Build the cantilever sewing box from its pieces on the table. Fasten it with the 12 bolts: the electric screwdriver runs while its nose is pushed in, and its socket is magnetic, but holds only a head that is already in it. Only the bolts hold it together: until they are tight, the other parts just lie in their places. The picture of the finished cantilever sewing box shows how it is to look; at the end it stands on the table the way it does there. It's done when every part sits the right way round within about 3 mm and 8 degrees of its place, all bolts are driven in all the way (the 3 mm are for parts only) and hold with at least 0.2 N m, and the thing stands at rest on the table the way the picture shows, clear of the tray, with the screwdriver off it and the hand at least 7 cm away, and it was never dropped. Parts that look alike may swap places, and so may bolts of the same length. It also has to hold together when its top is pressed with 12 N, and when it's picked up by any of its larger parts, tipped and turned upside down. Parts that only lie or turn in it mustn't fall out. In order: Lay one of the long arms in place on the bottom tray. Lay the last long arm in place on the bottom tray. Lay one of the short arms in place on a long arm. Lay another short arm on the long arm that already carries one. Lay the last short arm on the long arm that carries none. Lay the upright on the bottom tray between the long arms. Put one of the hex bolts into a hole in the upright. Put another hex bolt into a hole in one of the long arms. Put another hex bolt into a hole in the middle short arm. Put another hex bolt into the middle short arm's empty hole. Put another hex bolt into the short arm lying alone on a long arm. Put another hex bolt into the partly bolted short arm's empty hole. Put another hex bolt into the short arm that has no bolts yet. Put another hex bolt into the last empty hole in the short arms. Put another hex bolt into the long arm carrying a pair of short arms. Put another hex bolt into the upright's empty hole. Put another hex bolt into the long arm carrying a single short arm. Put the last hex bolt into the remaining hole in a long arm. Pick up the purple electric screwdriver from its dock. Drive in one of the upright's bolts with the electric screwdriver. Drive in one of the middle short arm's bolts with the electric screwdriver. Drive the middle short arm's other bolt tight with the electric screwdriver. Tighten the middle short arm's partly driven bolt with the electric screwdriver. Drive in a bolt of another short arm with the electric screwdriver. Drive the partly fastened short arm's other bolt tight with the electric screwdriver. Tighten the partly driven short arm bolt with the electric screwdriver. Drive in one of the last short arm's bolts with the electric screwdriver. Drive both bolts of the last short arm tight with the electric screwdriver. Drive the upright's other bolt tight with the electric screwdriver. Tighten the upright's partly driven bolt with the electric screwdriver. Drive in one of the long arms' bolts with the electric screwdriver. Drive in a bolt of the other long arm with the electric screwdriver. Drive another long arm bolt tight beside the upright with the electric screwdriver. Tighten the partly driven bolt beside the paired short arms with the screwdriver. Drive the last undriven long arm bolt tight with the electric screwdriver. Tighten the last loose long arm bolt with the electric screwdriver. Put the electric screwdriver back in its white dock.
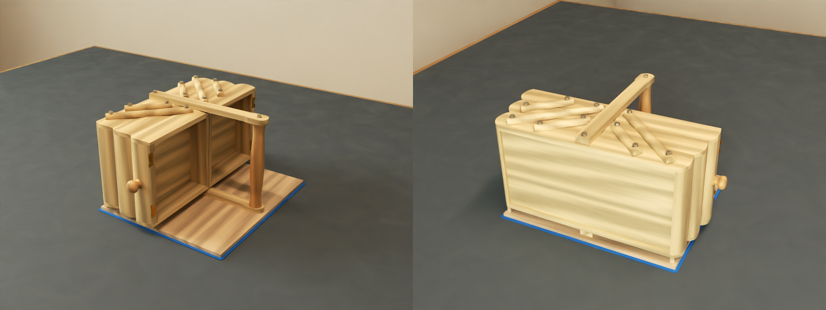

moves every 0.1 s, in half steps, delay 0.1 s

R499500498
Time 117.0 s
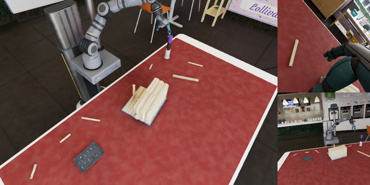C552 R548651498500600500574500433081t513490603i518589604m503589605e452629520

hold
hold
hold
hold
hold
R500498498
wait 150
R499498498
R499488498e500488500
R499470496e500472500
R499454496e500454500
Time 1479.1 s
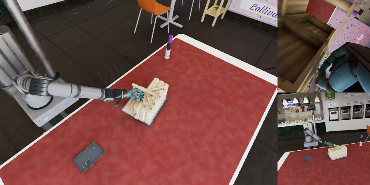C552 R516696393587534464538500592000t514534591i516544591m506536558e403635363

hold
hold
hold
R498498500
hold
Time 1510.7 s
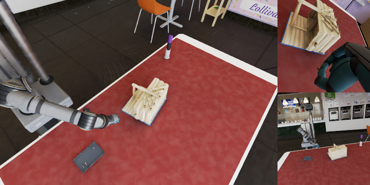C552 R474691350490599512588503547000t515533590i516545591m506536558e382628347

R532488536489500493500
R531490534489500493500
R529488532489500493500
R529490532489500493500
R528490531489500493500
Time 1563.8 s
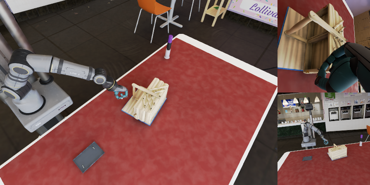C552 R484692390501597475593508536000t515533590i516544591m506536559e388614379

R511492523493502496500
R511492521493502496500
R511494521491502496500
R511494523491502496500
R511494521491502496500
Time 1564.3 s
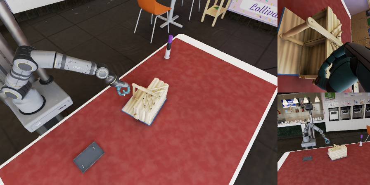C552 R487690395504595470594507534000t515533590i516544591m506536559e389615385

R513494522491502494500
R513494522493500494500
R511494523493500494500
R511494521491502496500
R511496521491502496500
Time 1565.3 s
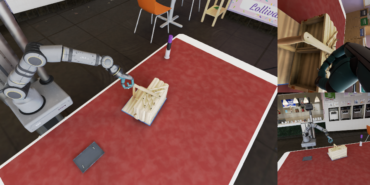C552 R493688405510590457595505531000t515534590i516544591m506536559e392618396

R511496521489500493500
R511498521489500493500
R511498521489500493500
R511500521491500496500
R511500521491500496500
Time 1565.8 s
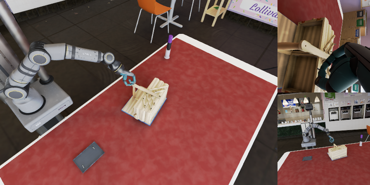C552 R496688410514585450595503531000t515534590i516544591m506536559e394621401

R511500521491500496500
R509502521489500493500
R509502521489500493500
R508504520489500493500
R510504519489500493500
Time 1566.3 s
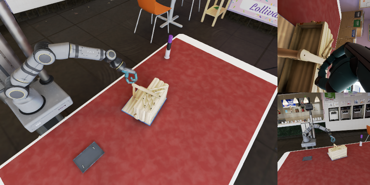C552 R499688415517580443595502530000t515534590i516544591m506536559e395625406

R509508514489500493500
R507512512489500495500
R504514507491500496500
R503512505
hold
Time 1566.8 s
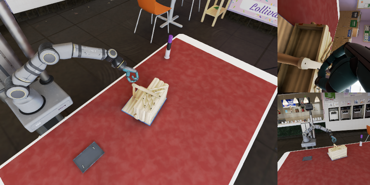C552 R501690419520575436595500530000t515534590i516544591m506536559e397629411

hold
hold
hold
hold
R499498498
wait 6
R499500498498500500500
R498500500492500498500
R498500501488500497500
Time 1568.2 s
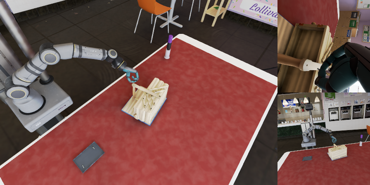C552 R501691419521574436595500530000t515534590i516544591m506536559e397630412

R500498502487500495500
R500496502485500494500
R498496501485500494500
R498498500485500494500
R498498500485500494500
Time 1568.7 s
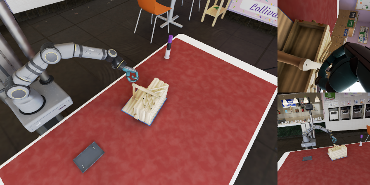C552 R501690420523566428595500530000t515534590i516544591m506536559e396632415

R499498498484500496500
R498498500484500496500
R500500500487500495500
R500500500487500495500
R498498501487500495500
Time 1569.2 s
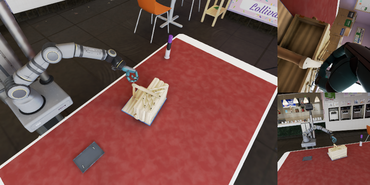C552 R501690420525556421595500530000t515534590i516544591m506536559e396634419

R498498500485500494500
R498498500484500496500
R500500500484500496500
R500498500485500494500
R498500500487500495500
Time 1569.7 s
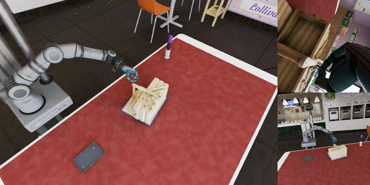C552 R501690420527546415595500531000t515534590i516544591m506536559e396637422

R498498501487500495500
R498498500486500497500
R500500500486500497500
hold
hold
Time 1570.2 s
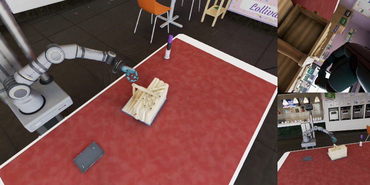C552 R501689420528535411595500531000t515534590i516544591m506536559e396640424

hold
hold
hold
hold
R499498498
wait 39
R499500498
R499508498
R499516498
R500522498
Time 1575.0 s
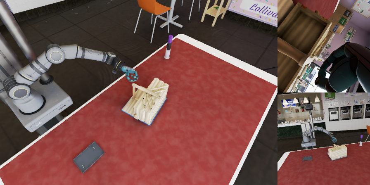C552 R500690420529534410595500531000t515534590i516544591m506536559e396640425

R500522498
R500520498
R500516498
R500510498
hold
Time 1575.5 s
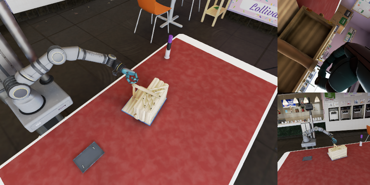C552 R501695421529534410595500531000t515534590i516544591m506536559e396643425

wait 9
R499500498502500500500
hold
hold
hold
hold
Rt501501500
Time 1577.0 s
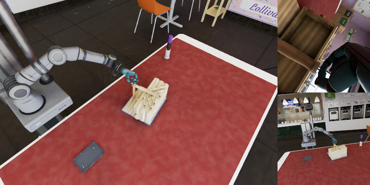C552 R501695421529535411595500531000t515534590i516544591m506536559e396643425

hold
hold
hold
R501498496
hold
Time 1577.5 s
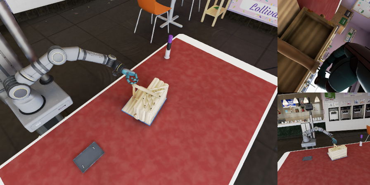C552 R501695421529535411595500531000t515534590i516544591m506536559e396643425

hold
hold
hold
hold
hold
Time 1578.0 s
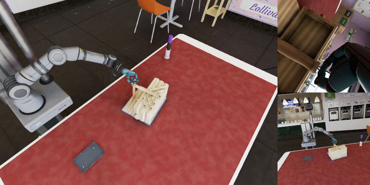C552 R501695420529535411595500531000t515534591i516544591m506536559e397643425

hold
hold
R499500498
R499502498
Rt499501499
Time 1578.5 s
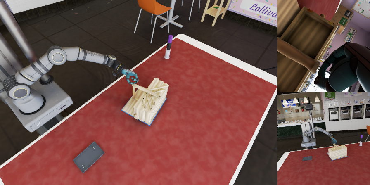C552 R501695420529535411595500531000t515534591i516544591m506536559e397643425

hold
Ri500499500
hold
hold
hold
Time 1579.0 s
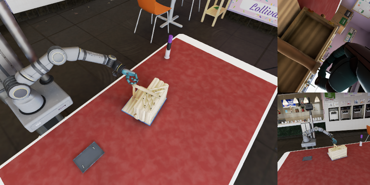C552 R501696420529535411595500531000t514533590i516544591m506536559e397644425

hold
hold
hold
Rt501502499
hold
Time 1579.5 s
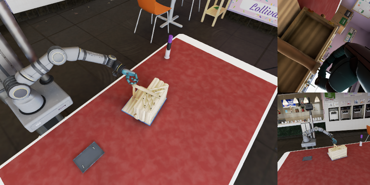C552 R501696420529535411595500531000t514533590i516544591m506536559e397644425

hold
R499500498
R499502498
hold
hold
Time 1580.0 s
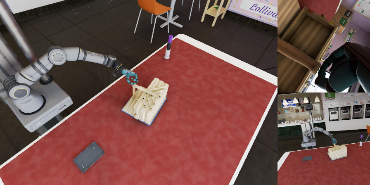C552 R501696420529535411595500531000t515534590i516544591m506536559e397644425

hold
hold
hold
Rt500501500
hold
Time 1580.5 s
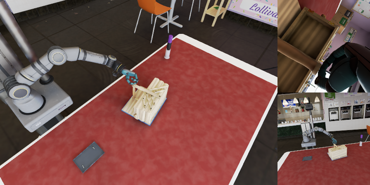C552 R501696420529535411595500531000t515534590i516544591m506536559e397644425

hold
hold
hold
hold
hold
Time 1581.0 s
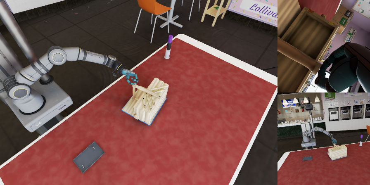C552 R501696420529535411595500531000t515534590i516544591m506536559e397644425

hold
Ri500498499
hold
hold
hold
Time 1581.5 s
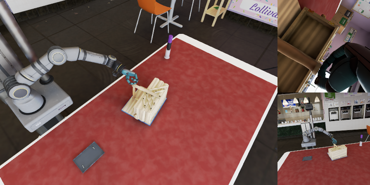C552 R501696420529535411595500531000t515534591i516543591m506536559e397644425

hold
hold
hold
hold
hold
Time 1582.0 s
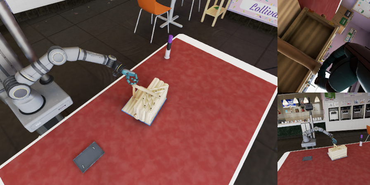C552 R501696420529535411595500531000t515534591i516543591m506536559e397644425

Rt499502499
hold
hold
Rt500502499
hold
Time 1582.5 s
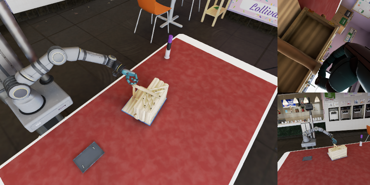C552 R501696420529535411595500531000t514534591i516543591m506536559e397644425

hold
hold
hold
hold
hold
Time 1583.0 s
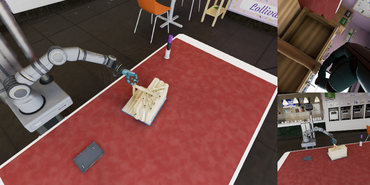C552 R501696420529535411595500531000t514534591i516543591m506536559e397644425

hold
hold
hold
hold
hold
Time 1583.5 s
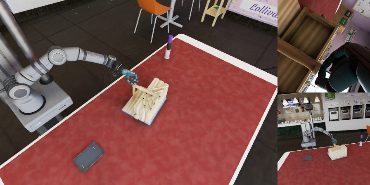C552 R501696420529535411595500531000t514534591i516543591m506536559e397644425

hold
hold
hold
hold
hold
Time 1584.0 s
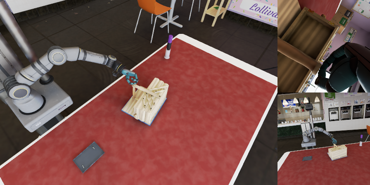C552 R501696420529535411595500531000t514534591i516543591m506536559e397644425

hold
hold
hold
hold
Ri500499499
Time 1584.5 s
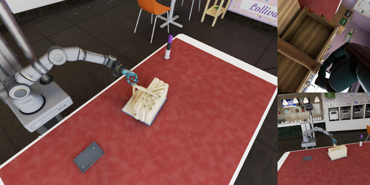C552 R501696420529535411595500531000t514534591i516543591m506536559e397644425

Rt500501500i500499500
Rt500499500i500501500
hold
Rt500497500i500502500
Rt500495500i499506500m500500501
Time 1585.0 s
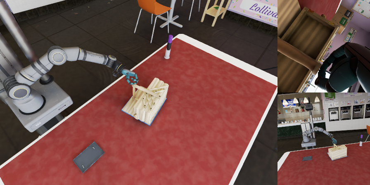C552 R501696420529535411595500531000t514533591i516544591m506536559e397644425

Ri499506500m500500502
Rm500500503
hold
hold
Rm500500501
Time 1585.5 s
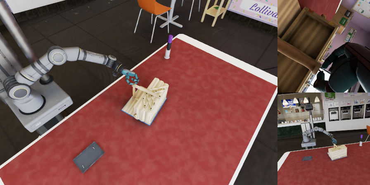C552 R501696420529535411595500531002t514529591i515550591m506536561e397644425

hold
hold
hold
hold
hold
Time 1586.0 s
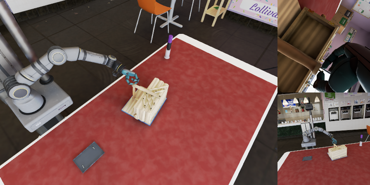C552 R501696420529535411595500531002t514528591i515550591m506536562e397644425

hold
hold
hold
hold
hold
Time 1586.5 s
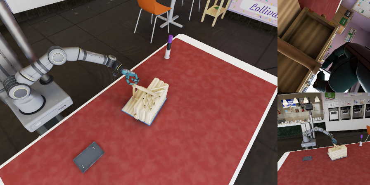C552 R501696420529535411595500531002t514528591i515550591m506536562e397644425

hold
hold
hold
hold
hold
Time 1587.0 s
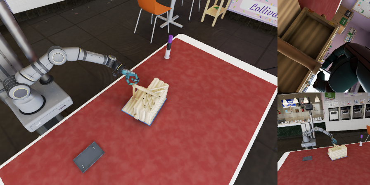C552 R501696420529535411595500531002t514528591i515550591m506536562e397644425

hold
hold
hold
hold
hold
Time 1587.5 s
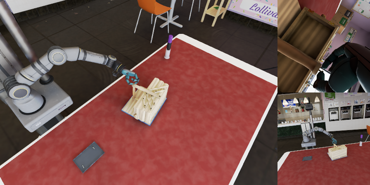C552 R501696420529535411595500531002t514528591i515550591m506536562e397644425

hold
hold
hold
hold
hold
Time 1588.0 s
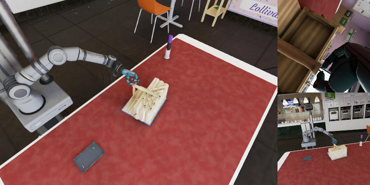C552 R501696420529535411595500531002t514528591i515550591m506536562e397644425

hold
hold
hold
hold
hold
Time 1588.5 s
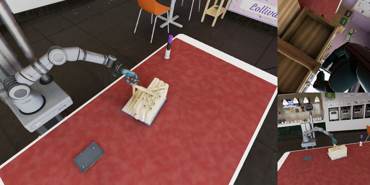C552 R501696420529535411595500531002t514528591i515550591m506536562e397644425

hold
hold
hold
hold
hold
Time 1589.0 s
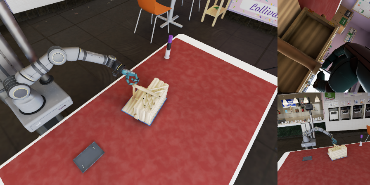C552 R501696420529535411595500531002t514528591i515550591m506536562e397644425

hold
hold
hold
hold
hold
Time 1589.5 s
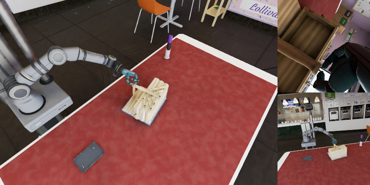C552 R501696420529535411595500531002t514528591i515550591m506536562e397644425

hold
hold
hold
hold
hold
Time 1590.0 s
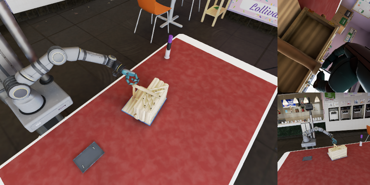C552 R501696420529535411595500531002t514528591i515550591m506536562e397644425

hold
hold
hold
hold
hold
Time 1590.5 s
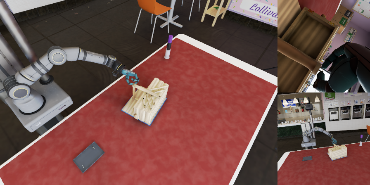C552 R501696420529535411595500531002t514528591i515550591m506536562e397644425

hold
hold
hold
hold
R496492507
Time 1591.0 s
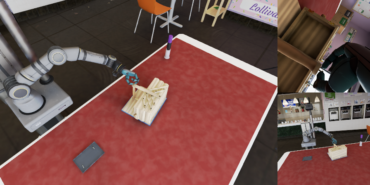C552 R501696420529535411595500531002t514528591i515550591m506536562e397644425

R494484517
R491462522
R486444515500502498500
R471444485500518498500
R454458450500540500500
